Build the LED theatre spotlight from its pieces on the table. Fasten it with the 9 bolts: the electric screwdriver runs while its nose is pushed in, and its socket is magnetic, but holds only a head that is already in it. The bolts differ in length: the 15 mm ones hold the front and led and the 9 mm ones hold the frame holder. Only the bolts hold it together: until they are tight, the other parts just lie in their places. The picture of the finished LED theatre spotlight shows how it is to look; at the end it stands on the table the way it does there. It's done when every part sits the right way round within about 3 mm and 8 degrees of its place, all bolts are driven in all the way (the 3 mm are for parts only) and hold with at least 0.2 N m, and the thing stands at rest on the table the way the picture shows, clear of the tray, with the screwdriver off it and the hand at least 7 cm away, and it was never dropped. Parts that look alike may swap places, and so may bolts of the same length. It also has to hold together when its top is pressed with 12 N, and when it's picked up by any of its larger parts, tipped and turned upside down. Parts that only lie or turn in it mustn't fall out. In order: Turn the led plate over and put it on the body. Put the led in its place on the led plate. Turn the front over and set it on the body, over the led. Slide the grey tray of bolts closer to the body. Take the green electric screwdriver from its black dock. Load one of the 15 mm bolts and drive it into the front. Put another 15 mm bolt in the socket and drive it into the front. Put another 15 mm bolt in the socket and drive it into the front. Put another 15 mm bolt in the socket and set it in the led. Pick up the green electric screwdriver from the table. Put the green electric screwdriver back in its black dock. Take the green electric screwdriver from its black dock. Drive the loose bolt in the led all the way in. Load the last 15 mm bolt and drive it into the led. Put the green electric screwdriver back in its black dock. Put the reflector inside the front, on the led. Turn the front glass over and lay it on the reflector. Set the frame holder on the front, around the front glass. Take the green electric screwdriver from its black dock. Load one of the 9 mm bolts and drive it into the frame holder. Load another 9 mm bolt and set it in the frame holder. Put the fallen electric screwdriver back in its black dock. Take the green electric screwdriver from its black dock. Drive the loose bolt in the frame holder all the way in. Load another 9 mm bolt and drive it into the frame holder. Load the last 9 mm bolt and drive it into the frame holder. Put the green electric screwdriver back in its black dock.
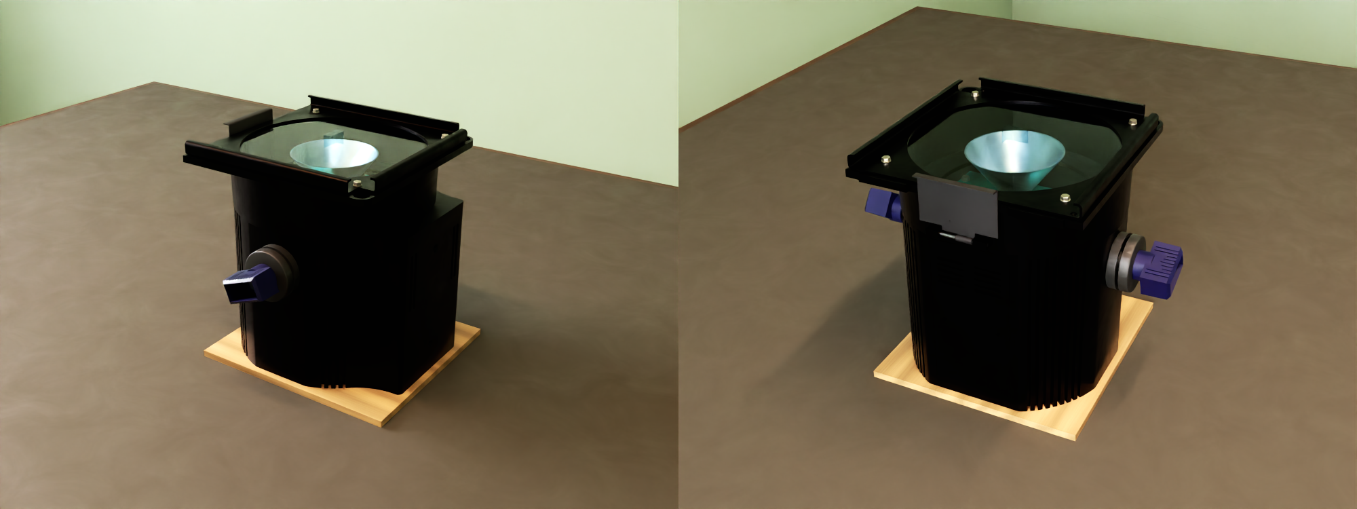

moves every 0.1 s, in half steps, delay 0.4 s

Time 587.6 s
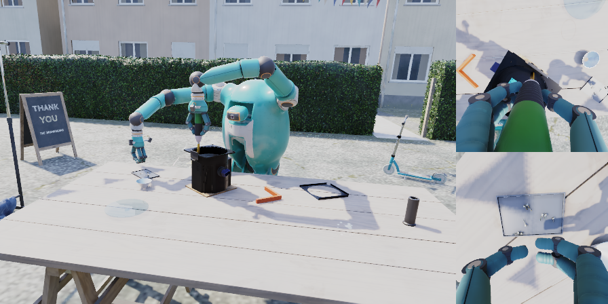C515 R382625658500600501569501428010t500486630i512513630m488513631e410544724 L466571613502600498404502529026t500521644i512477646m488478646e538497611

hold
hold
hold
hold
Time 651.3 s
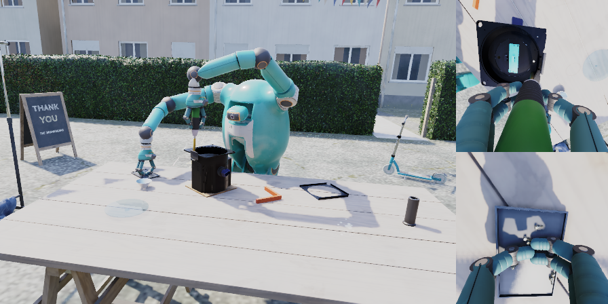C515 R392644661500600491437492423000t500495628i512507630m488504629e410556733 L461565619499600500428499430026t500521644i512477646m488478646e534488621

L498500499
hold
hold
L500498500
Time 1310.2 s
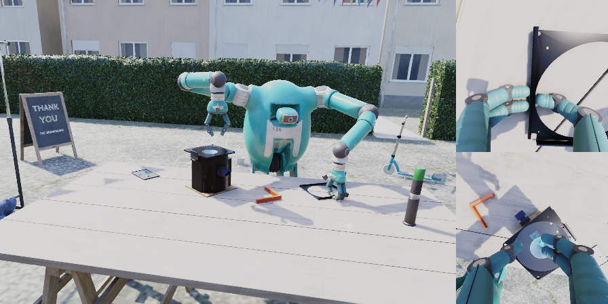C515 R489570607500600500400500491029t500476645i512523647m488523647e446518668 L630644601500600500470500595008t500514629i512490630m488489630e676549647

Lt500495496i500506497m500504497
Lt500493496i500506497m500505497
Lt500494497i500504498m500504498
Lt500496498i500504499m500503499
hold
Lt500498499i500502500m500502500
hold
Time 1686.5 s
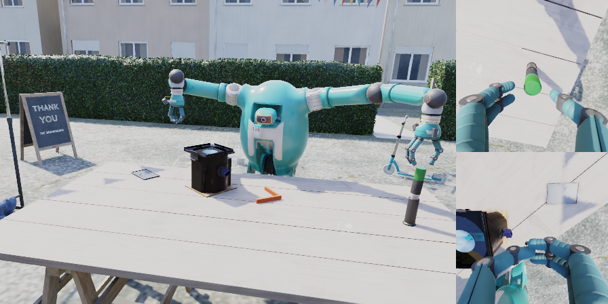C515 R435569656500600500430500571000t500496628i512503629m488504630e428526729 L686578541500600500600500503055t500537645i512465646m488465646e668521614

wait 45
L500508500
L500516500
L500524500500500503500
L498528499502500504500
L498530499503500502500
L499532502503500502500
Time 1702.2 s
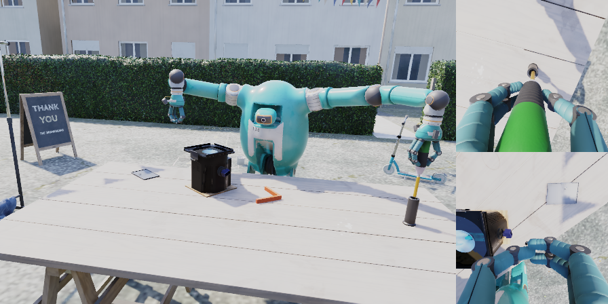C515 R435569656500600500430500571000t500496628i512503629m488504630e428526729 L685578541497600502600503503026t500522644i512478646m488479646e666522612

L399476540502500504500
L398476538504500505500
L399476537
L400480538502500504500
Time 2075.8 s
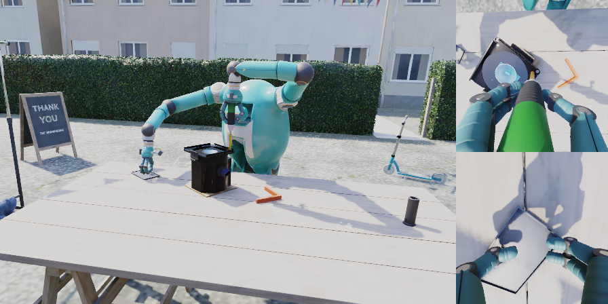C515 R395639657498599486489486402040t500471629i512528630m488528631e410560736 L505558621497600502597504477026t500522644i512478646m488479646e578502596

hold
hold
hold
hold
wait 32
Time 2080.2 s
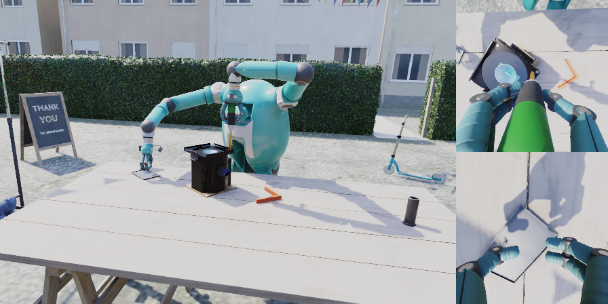C515 R394634658498599488497488401035t500474629i512527630m488526631e409556736 L505559621497600502597504477026t500522644i512478646m488479646e578502596

R476494500507456500500t500511494i500490495m500490495
R489518502504476501500t500512495i500490496m500490496
R497526500t500509497i500492498m500492497
R500520500t500506499i500494499m500494499 L500506500
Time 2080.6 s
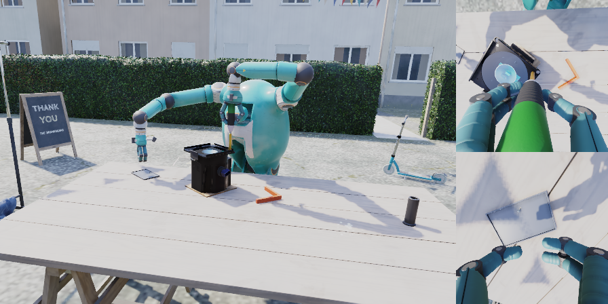C515 R385621658499600497552498414027t500478629i512522630m488521631e409549730 L505559621496600502597504477026t500522644i512478646m488479646e577503596

Rt500505500i500495500m500494500 L500508500
Rt500504500i500495500m500495500
Rt500493506i500505505m500505505
hold
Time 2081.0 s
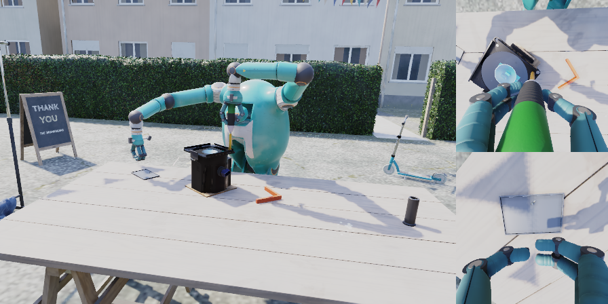C515 R382623659500600501569500428004t500490624i512511626m488511626e410550726 L505560621496600502597504476026t500522644i512478646m488479646e578503596

R498500499
hold
L503508500
Rm500501500
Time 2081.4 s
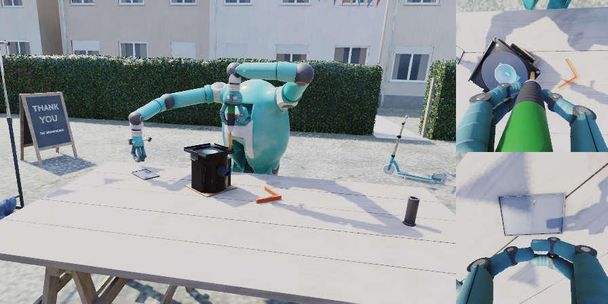C515 R382624659500600501569501428000t500493625i512507627m488506627e410551726 L504560621496600502597504477026t500522644i512478646m488479646e577503596

hold
L500506500
hold
L500508500
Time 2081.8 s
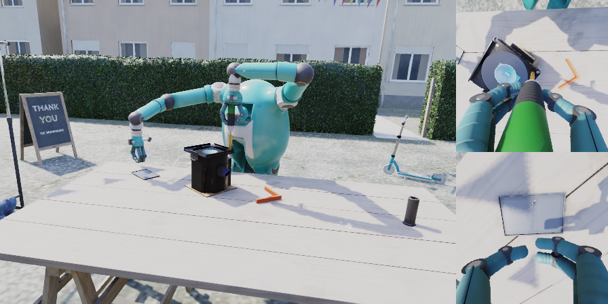C515 R382624659500600500569501428010t500486629i512513630m488512631e410551726 L505560621496600502597504477026t500522644i512478646m488479646e578503596

hold
hold
hold
hold
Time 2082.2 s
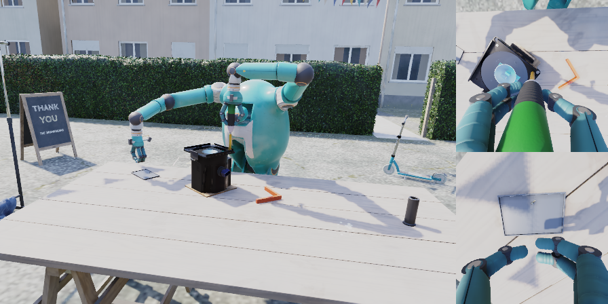C515 R382624658500600500569501428010t500486629i512513630m488513631e410551726 L505560621496600502597504477026t500522644i512478646m488479646e578503596

hold
L502508501
hold
hold
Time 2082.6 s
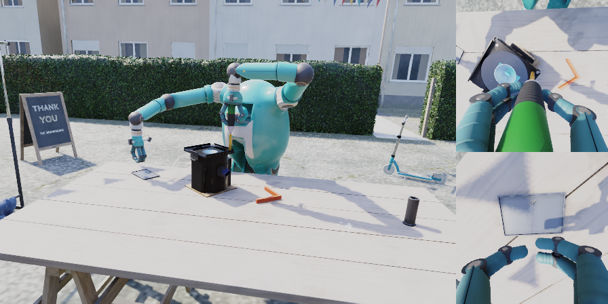C515 R382624658500600500569501428010t500486629i512513630m488513631e410551726 L505560621496600502597504477026t500522644i512478646m488479646e578503596

hold
L501508498
Lm500514495
hold
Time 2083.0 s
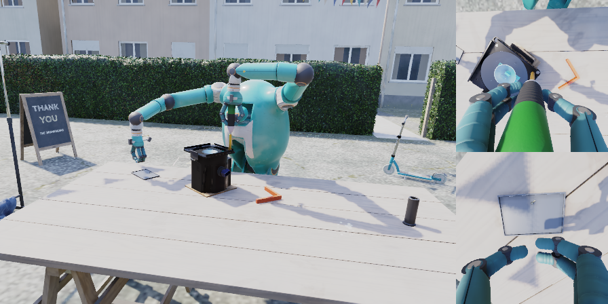C515 R382624658500600500569501428010t500486629i512513630m488513631e410551726 L505560621496600502597504476026t500522644i512478646m488479646e578503596

hold
L502508501
hold
L500508500
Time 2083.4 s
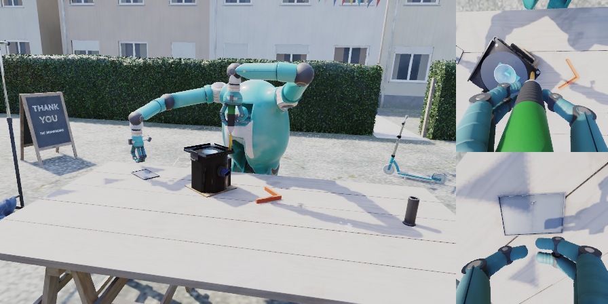C515 R382624658500600500569501428010t500486629i512513630m488513631e410551726 L505561621496600502597504477026t500522644i512478646m488479646e578503596

hold
L500510500
hold
hold
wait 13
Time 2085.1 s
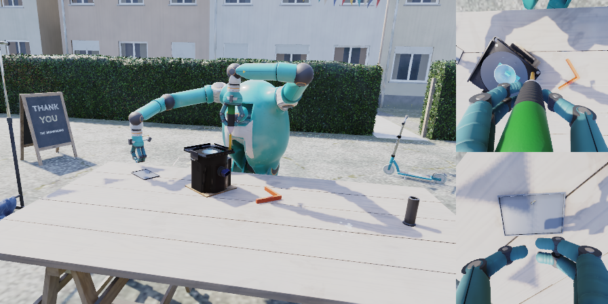C515 R382624658500600500569501428010t500486629i512513630m488513631e410551726 L504561621496600502597504476026t500522644i512478645m488479646e577503596

hold
hold
hold
hold
hold
hold
hold
hold
hold
hold
hold
hold
hold
hold
hold
hold
hold
hold
hold
hold
hold
hold
hold
hold
hold
Li500517494
hold
hold
hold
hold
hold
hold
hold
hold
hold
hold
hold
hold
hold
hold
hold
hold
hold
hold
hold
Lm500515495
hold
hold
hold
hold
hold
hold
hold
hold
hold
hold
hold
hold
hold
hold
hold
hold
hold
hold
hold
hold
hold
hold
hold
hold
hold
hold
hold
hold
hold
hold
hold
hold
hold
hold
hold
hold
hold
hold
hold
hold
hold
hold
hold
hold
hold
hold
hold
hold
hold
hold
hold
hold
hold
hold
hold
hold
hold
hold
hold
hold
hold
hold
hold
hold
hold
hold
hold
hold
hold
hold
Li500517495
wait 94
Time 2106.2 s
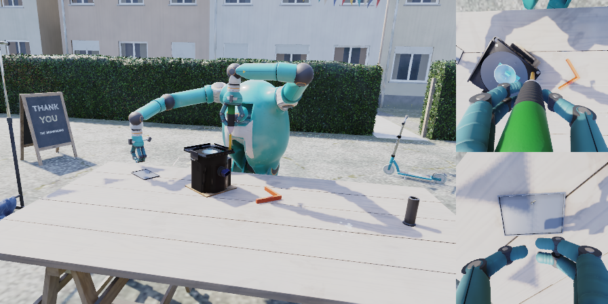C515 R382624658500600500569501428010t500486629i512513630m488513631e410551726 L504561621496600502597504476026t500522644i512478646m488479646e577503596

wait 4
R503502500500502500500t500498500i500502500m500502500
R507506500497514500500
R516510501496528499500t500496500i500504500m500504500
R532520503493550500500t500494500i500506500m500506500e494504530
R547530506488572499500t500497500i500504500m500504500
R555532509486582495500t500491500i500509500m500509500
R553532508486582492500t500497500i500503500m500503500
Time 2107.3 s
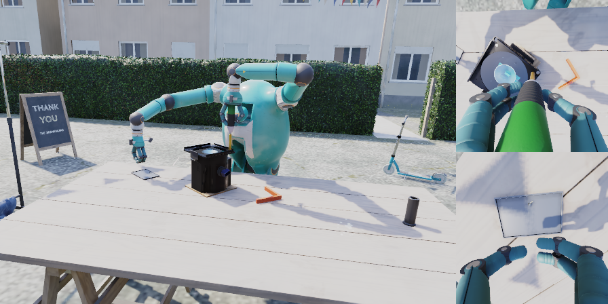C515 R383625658499600499563500423013t500484630i512515630m488514631e410551727 L504561621496600502597504476026t500522644i512478646m488479646e577503596

R538536505489564495500t500492500i500508500m500508500
R525540503493540495500
R512536501497520498500
R504530498
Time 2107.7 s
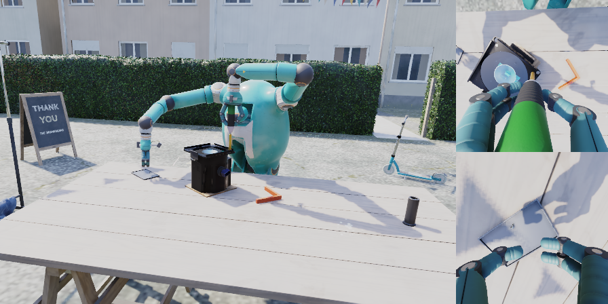C515 R393630660499600491516491402028t500477629i512522631m488522631e408554735 L504561621496600502597504476026t500522644i512478646m488479646e577503596

R498518499
hold
R500500500
hold
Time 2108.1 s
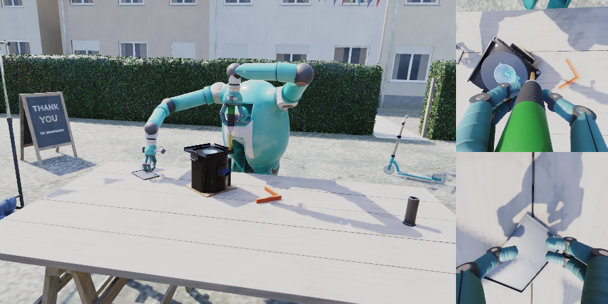C515 R398638660498599487489487401039t500471629i512528631m488527631e409558739 L504561621496600502597504476026t500522644i512478646m488479646e577503596

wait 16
Li500517494
hold
hold
hold
hold
hold
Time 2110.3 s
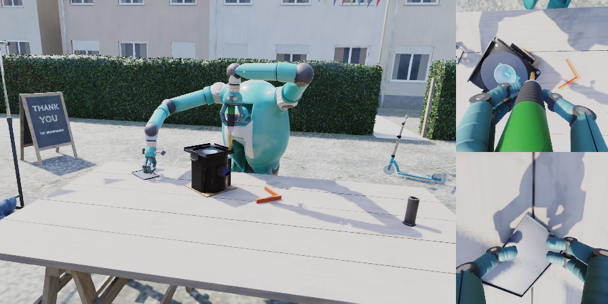C515 R398640660498599487489487401040t500471629i512528631m488528631e409560738 L504561621496600502597504476026t500522644i512478646m488479646e577503596

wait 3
R501504498
R500510497
R498510499
R497508498
R492506497
R490504500
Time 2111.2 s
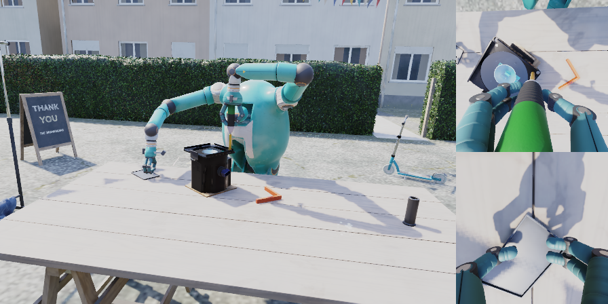C515 R398640660498599487489487401040t500471629i512528631m488528631e410560738 L504561621496600502597504476026t500522644i512478646m488479646e577503596

R490502500
R489504502
R489504502
R489502502
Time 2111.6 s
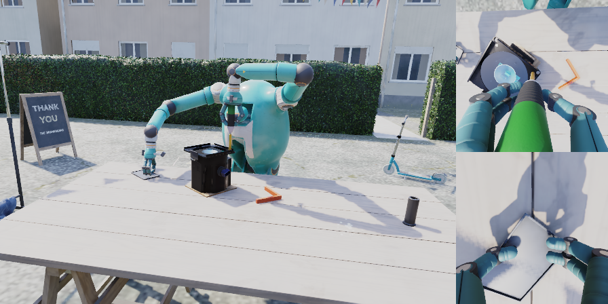C515 R397642659498599487489487401040t500471629i512528631m488528631e410561737 L504561621496600502597504476026t500522644i512478646m488479646e577503596

R486502502
R483502503
R482502502
R483502500
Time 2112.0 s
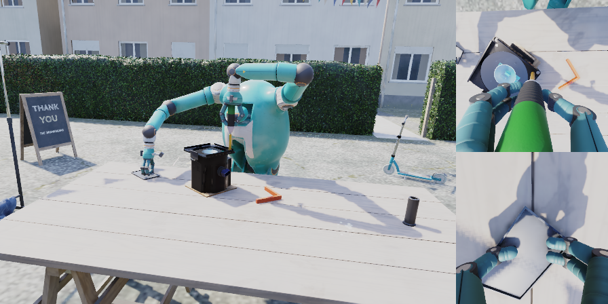C515 R395642660498599487489487401040t500471629i512528631m488528631e410561737 L504561621496600502597504476026t500522644i512478646m488479646e577503596

R483502500
R483500500
R484498501
R487496501498500499500
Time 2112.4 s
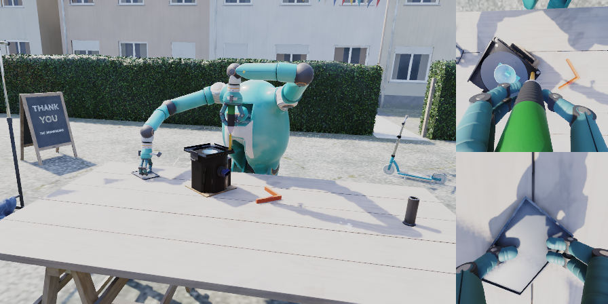C515 R392642660498599487489487401040t500471629i512528631m488528631e410561737 L504561621496600502597504476026t500522644i512478646m488479646e577503596

R493486500e497486500
R501476498
R504472498
R506482502 L502510501501500498500
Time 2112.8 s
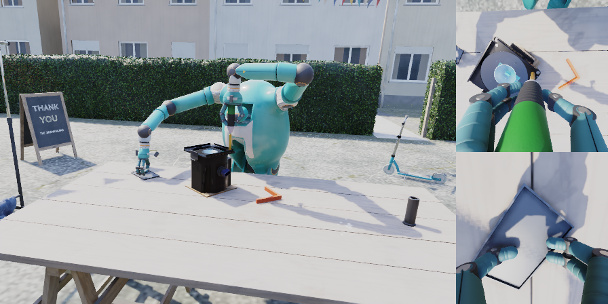C515 R388642661498599487489487401040t500471629i512528631m488528631e410561736 L504561621496600502597504476026t500522644i512478646m488479646e577503596

R503486500
R501494498
hold
hold
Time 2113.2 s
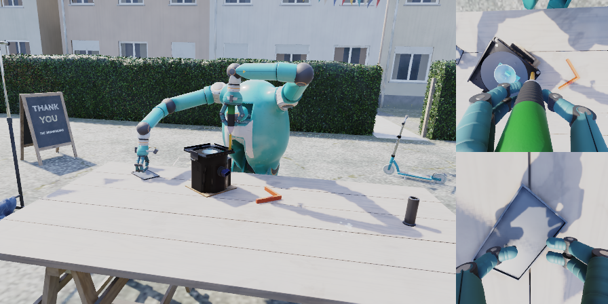C515 R388638661498599487489486402040t500471629i512528631m488528631e409558737 L505561621496600502597504477026t500522644i512478646m488479646e577503596

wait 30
Rt500502500i500498500m500498500
R497492498502490501500t500503500i500499500
R492482497505478503500t500505499i500497499m500497499
R487464494508456506500t500508497i500494498m500494498
R481446492511432505500t500511496i500491497m500492497
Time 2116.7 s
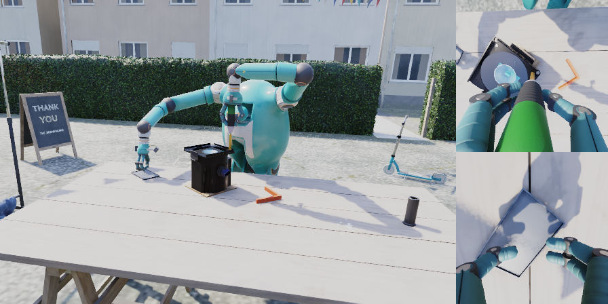C515 R388636661499599487489487402040t500471629i512528631m488528631e409557737 L505561621496600502597504476026t500522644i512478646m488479646e577503596

R480436491514420505500t500510496i500492497m500492497
R480438491515416503500t500509497i500492497m500492497
R486460492512430501500t500505499i500495499m500495499
R490492493507454500500t500506499i500494499m500494499
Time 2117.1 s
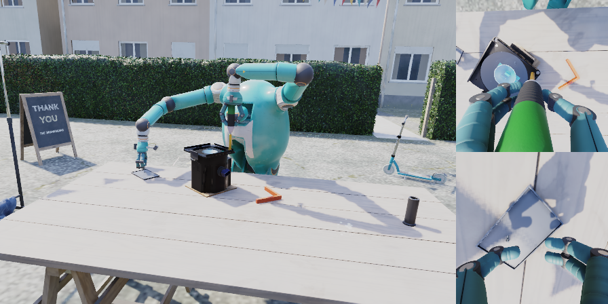C515 R387632660498599489507490401032t500476628i512525630m488525630e409555735 L505561621496600502597504476026t500522644i512478646m488479646e577503596

R494518498504476501500t500506499i500494499m500494499
R497526500t500506498i500493499m500493499
R499522502502498501500t500506499i500494500m500494500
Ri500495500m500495500
